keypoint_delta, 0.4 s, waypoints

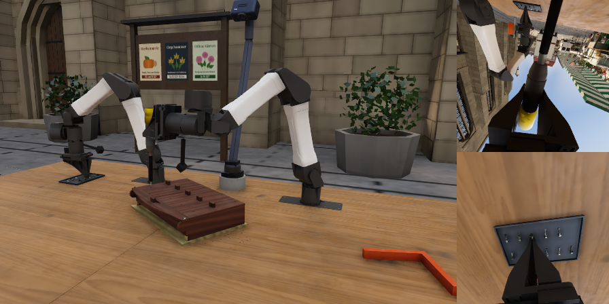R -569 353 1289, 1 100 0, -31 0 -95, 2. L -236 138 979, -84 -2 54, -54 -2 -84, 29. Camera 368, 0 19 98, 100 -1 0

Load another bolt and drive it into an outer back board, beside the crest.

R502490499489501496492500505 L500500500503501504497500496
